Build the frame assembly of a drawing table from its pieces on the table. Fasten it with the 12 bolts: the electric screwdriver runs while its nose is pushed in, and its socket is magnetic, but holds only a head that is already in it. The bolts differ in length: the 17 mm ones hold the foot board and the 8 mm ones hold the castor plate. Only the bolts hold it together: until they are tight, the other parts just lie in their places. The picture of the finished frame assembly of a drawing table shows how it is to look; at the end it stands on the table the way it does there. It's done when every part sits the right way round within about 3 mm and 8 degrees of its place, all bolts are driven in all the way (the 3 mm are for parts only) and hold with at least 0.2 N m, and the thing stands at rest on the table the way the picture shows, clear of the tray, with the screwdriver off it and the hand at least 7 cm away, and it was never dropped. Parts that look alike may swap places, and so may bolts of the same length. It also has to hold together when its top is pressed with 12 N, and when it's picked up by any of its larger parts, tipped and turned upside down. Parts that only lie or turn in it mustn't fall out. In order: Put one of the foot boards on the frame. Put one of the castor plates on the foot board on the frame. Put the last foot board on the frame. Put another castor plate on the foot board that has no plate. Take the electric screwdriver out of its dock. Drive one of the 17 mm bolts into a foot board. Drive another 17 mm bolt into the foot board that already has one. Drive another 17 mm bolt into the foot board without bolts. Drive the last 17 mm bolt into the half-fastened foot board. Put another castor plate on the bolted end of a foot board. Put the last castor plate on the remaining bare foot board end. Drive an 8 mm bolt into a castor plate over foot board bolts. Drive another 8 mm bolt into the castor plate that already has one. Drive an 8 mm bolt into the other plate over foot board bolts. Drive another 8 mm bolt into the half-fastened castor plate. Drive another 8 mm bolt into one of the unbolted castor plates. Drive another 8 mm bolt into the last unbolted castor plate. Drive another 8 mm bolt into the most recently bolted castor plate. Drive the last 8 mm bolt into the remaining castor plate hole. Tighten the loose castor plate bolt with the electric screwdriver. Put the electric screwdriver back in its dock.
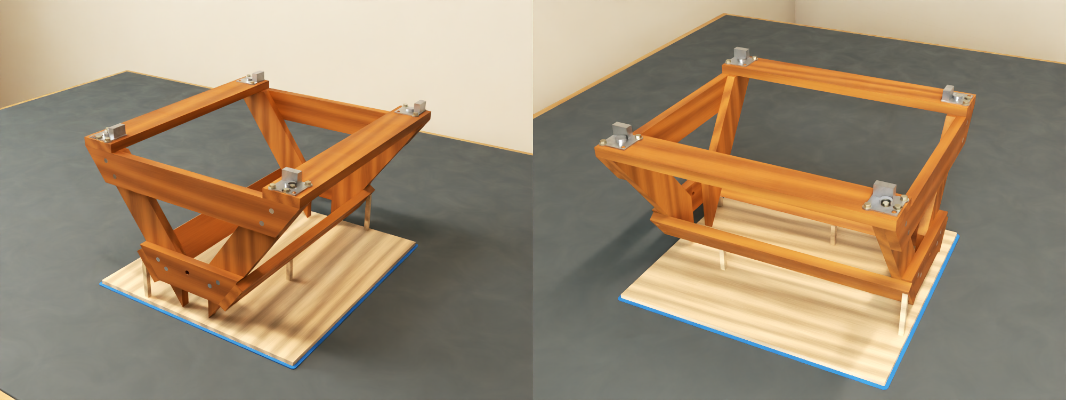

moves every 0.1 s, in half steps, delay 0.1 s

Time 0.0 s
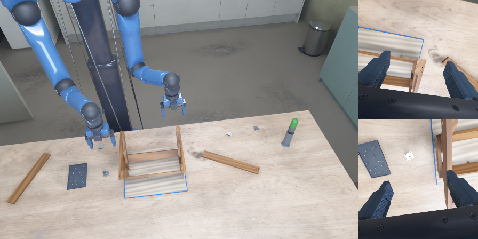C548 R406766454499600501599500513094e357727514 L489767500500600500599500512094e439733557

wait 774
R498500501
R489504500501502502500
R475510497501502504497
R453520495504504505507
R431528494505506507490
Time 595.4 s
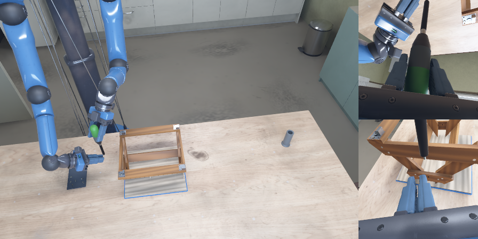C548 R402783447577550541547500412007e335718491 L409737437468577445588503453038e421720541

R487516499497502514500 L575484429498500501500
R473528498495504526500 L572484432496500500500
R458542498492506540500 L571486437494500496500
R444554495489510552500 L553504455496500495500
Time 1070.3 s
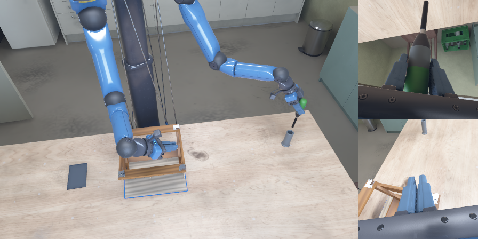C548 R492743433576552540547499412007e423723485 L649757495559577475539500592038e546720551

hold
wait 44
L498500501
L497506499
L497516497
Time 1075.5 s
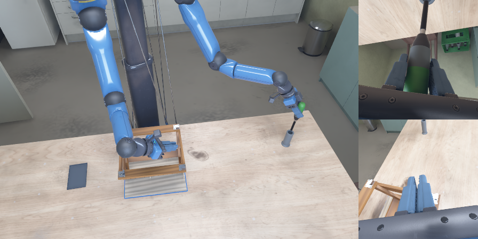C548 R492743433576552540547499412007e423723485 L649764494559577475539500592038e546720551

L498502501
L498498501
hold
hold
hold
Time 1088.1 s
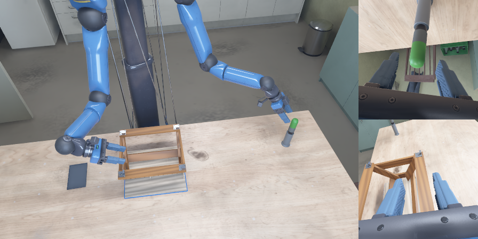C548 R431742420588547503502503400051e401728494 L638774499559576475540500592066e535727557

R400500478499526503500
R400502478499526503500
R399502478499528503500
R397502479500528504500
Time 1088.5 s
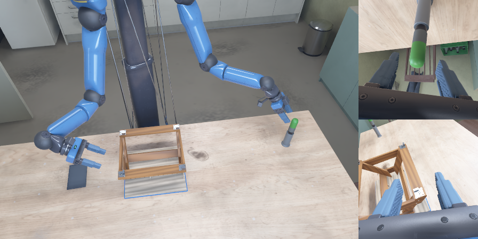C548 R409743416586548484481502402058e394727495 L638774499559576475540500592066e535727557

R397502481500528504500
R397500481500528504505
R399500478500528504500
R404500481500526504500
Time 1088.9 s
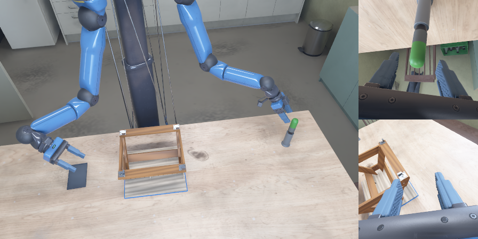C548 R386743411580550466460501408058e386725495 L638774499559576475540500592066e535727557

R414498485500524504500
R431498489500518504497
R454498493499512503500
R476498495499508503500
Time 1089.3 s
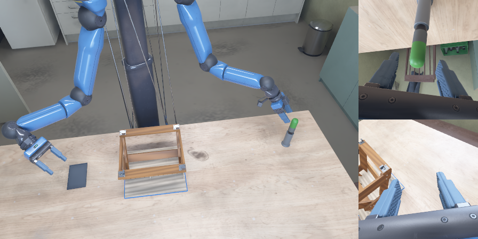C548 R371743409574552456449500414063e381723494 L638774499559576475540500592066e535727557

R490498497499504503507
R498498501500500500500
hold
hold
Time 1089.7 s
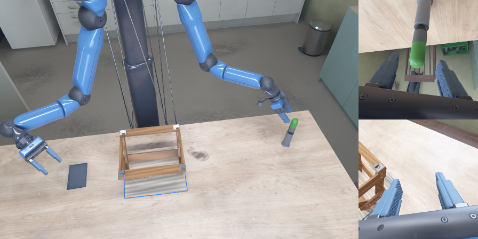C548 R369742409572552454447499415060e380723494 L638774499559576475540500592066e535727557

hold
hold
hold
hold
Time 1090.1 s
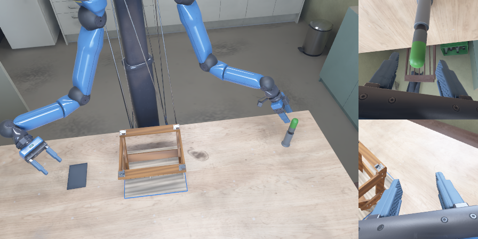C548 R369742409572552454447499415060e380723494 L638774499559576475540500592066e535727557

hold
hold
R500500500
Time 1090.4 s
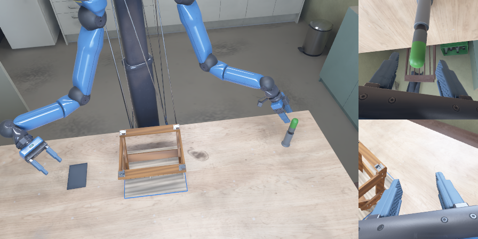C548 R369742409572552454447499415060e380723494 L638774499559576475540500592066e535727557

done
